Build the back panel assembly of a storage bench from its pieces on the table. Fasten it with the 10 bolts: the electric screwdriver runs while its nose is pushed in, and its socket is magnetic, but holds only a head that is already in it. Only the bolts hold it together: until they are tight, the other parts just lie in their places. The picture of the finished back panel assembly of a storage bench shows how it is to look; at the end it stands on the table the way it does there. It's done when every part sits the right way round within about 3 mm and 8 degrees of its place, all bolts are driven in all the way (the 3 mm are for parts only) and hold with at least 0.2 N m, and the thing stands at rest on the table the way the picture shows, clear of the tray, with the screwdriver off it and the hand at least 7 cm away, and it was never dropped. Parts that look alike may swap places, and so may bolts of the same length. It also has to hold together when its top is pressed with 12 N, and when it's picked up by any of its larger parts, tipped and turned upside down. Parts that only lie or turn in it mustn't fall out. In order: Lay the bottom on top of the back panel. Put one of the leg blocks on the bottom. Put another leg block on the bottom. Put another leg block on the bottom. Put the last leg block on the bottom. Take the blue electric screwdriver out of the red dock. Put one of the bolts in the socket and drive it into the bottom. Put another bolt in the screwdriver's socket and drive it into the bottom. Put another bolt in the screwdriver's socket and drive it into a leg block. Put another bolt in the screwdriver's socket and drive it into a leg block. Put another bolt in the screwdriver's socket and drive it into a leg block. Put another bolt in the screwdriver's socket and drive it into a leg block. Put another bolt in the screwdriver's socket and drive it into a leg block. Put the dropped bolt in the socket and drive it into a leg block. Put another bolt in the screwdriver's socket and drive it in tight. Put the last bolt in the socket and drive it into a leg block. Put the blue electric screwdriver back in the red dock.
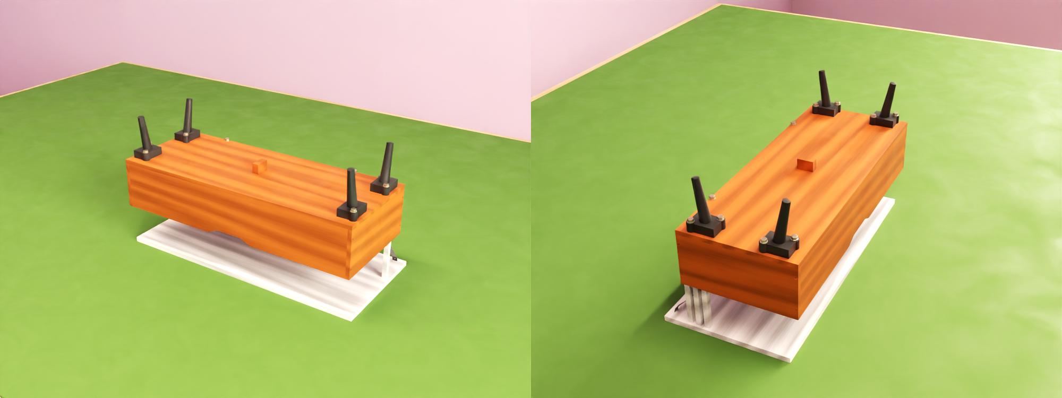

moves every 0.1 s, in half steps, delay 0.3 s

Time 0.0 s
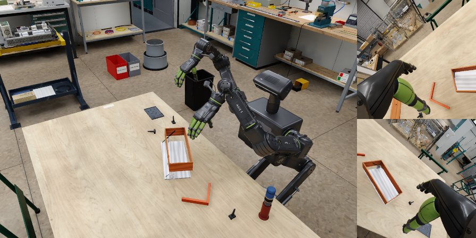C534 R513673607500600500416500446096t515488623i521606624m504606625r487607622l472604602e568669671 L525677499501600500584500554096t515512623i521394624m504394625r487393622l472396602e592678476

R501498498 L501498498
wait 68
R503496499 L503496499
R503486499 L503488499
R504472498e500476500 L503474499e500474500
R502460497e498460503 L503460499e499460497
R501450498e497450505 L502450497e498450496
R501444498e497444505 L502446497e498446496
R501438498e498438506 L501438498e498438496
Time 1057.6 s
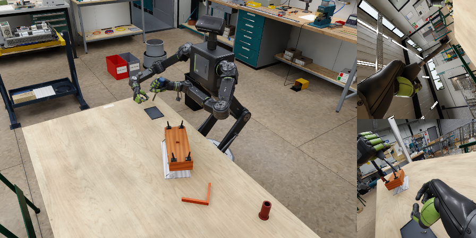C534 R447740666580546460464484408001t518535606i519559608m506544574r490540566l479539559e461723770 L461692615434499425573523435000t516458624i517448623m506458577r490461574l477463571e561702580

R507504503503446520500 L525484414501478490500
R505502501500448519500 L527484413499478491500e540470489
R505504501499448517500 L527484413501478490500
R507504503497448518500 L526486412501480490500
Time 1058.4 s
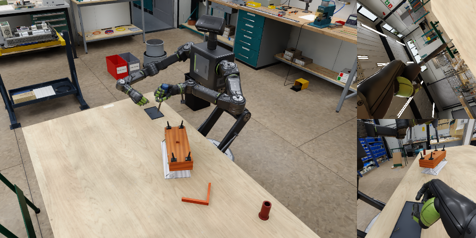C534 R448743669569568524545486412001t518535606i519559608m506544574r490540566l479539559e451712735 L473686575462506408592511463000t516457624i517448623m506458577r490461574l477463571e579688575

R508504502487448513500e500456446 L525492417501478490500
R507504503487448513500e500450453 L523492418504478491500
R507504503486448511500e503454458 L521494419504478491500
R507504503485448509500e505464466 L523496418501478490500
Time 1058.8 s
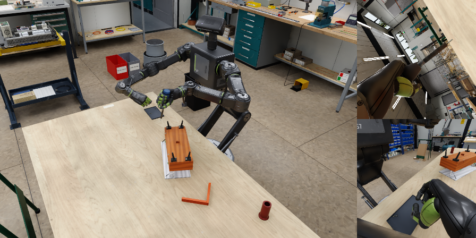C534 R449745669547578543578487438001t518535606i519559608m506544574r490540566l479539559e452705720 L479684555479509403598504479000t516457624i517448623m506458577r490461574l477463571e585684574

R508504505483448506500e507472473 L523498418501478490500
R508506505482448504500 L522498417504478491500
R508506505482448504500e505484485 L520500418504478491500
R508506505482448501500 L520504418504478491500
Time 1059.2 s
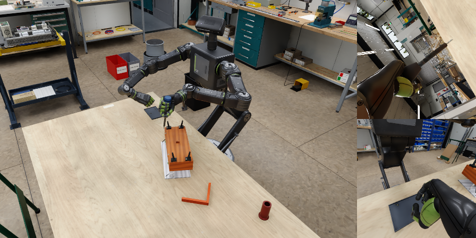C534 R449747669522586547596489475001t518535606i519559608m506544574r490540566l479539559e452695712 L485684535497511401600497496000t516457624i517448623m506458577r490461574l477463571e586682574

R508504505482448501500e500482493 L521508419502478492500
R509506506483448499500e497478495 L522514421502478492500
R509506506482448497500 L520522425503480493500
R508508505482450494500e497484499 L517530436503482493500
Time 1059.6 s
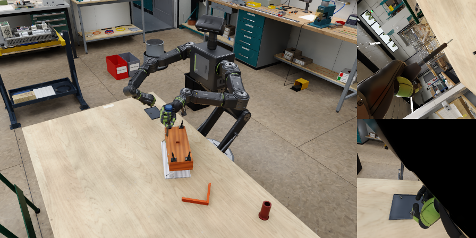C534 R450749669500593538597491522001t518535606i519559608m506544574r490540566l479539559e452690709 L491686513517513402598489516000t516457624i517448623m506458577r490461574l477463571e581681574

R506506506483448492500e500478496 L513536459501488495500e478508502
R506506506485448490500 L508542486501496497500
R507504508485448490500 L506540499502498499500
R507508508486448488500 L504538507
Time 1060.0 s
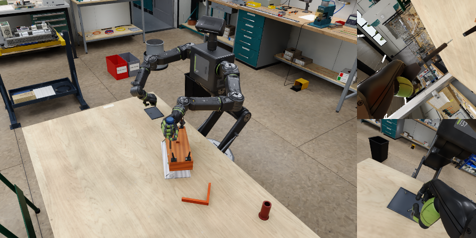C534 R451751669492597523580493559001t518535606i519559608m506544574r490540566l479539559e451686710 L495694499531513406594483529000t516457624i517448623m506458577r490461574l477463571e575683574

R506508506487448487500e498494501 L501528509501500502500
R506510506490450487500 L501522509
R503510505492456486500 L501512506
R502510503493464488500
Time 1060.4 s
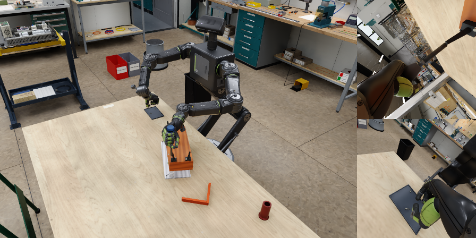C534 R452753670493599510554495584001t518535606i519559608m506544574r490540566l479539559e450685711 L496701498532513406594483529000t516457624i517448623m506458577r490461574l477463571e575685574

R502514503496476493500
R502516503498488497500
R502510503
hold
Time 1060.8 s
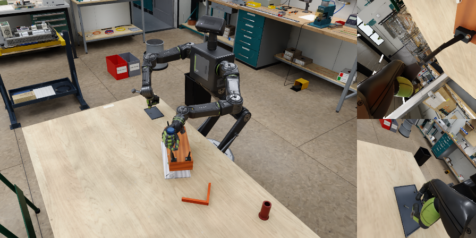C534 R453756670500600503525497597001t518535606i519559608m506544574r490540566l479539559e449684712 L496704499532513406594483529000t516457624i517448623m506458577r490461574l477463571e575687574

hold
hold
hold
hold
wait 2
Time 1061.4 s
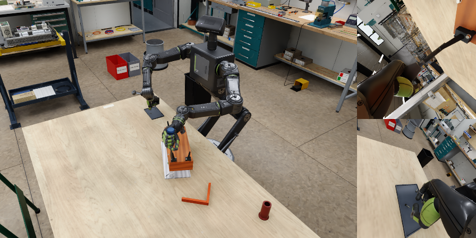C534 R453758670501600503522497598001t518535606i519559608m506544574r490540566l479539559e449686712 L496704499532513406594483529000t516457624i517448623m506458577r490461574l477463571e575687574

hold
hold
hold
hold
hold
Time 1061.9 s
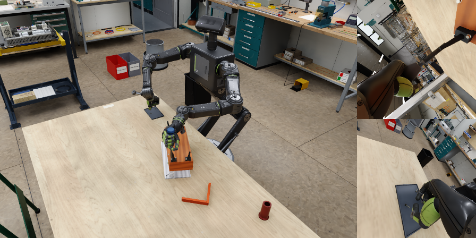C534 R453758670501600503522497598001t518535606i519559608m506544574r490540566l479539559e449686712 L496704499532513406594483529000t516457624i517448623m506458577r490461574l477463571e575687574

hold
hold
hold
hold
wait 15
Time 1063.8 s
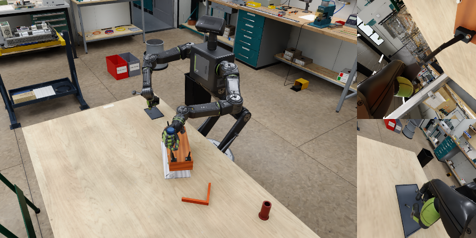C534 R453758670501600503522497598001t518535606i519559608m506544574r490540566l479539559e449686712 L496704499532513406594483529000t516457624i517448623m506458577r490461574l477463571e575687574

hold
hold
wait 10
L500492500
L498480492
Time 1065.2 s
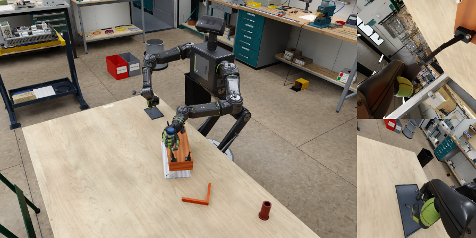C534 R453758670501600503522497598001t518535606i519559608m506544574r490540566l479539559e449686712 L496704499532513406594483529000t516457624i517448623m506458577r490461574l477463571e575687574

L492468479
L483460452
L479458438
L483452452
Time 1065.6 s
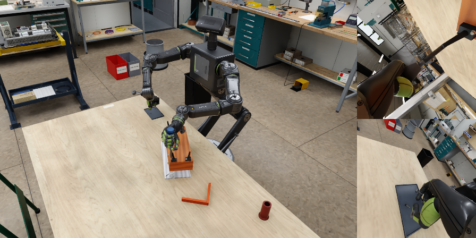C534 R453758670501600503522497598001t518535606i519559608m506544574r490540566l479539559e449686712 L496702497532513406594483529000t516457624i517448623m506458577r490461574l477463571e575687574

L495458484
L514480534e529492494
Re503496493 L526506566
L525518560t503486495e545512496
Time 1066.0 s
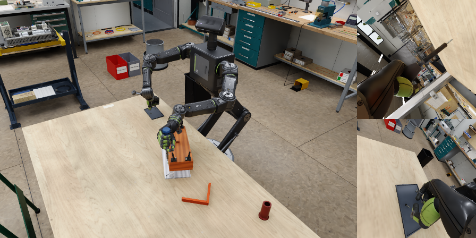C534 R453758670501600503522497598001t518535606i519559608m506544574r490540566l479539559e450686712 L492694485532513406594483530000t516457624i517448623m506458577r490461574l477463571e565683575

R501496502500498500500 L516520542
L507538524
L503530512
L502530508
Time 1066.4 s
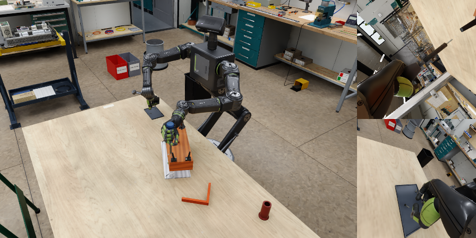C534 R453758670501600503522497598001t518535606i519559608m506544574r490540566l479539559e449685712 L496696496531513406594484529000t516457624i517448623m506458577r490461574l477463571e574682574

L504522507501500502500
hold
hold
R499498503
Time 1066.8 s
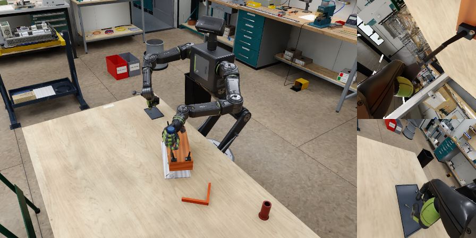C534 R453758670501600503521496598001t518535606i519559608m506544574r490540566l479539559e450685712 L497703498532513406594483529000t516457624i517448623m506458577r490461574l478463571e576686574

L499496503
hold
hold
hold
